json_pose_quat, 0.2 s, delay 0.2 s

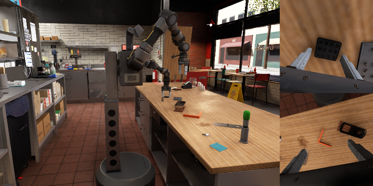R 470 -148 1126, 0 0 -100, 0 100 0, 110. L 551 546 778, 0 0 -100, 81 -58 0, 78. Base. Camera -139 -1660 1272, 16 97 -19, 99 -16 0
{"right": {"position": [0.470, -0.148, 1.126], "rotation": [0.000, 0.000, 1.000, 0.000], "gripper": 0.110}, "left": {"position": [0.551, 0.546, 0.778], "rotation": [0.000, -0.889, -0.458, 0.000], "gripper": 0.078}, "base": [0.000, 0.000, 0.000]}

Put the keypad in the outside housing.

{"left": {"position": [0.550, 0.545, 0.778], "rotation": [0.000, -0.889, -0.459, 0.000], "gripper": 0.028}}
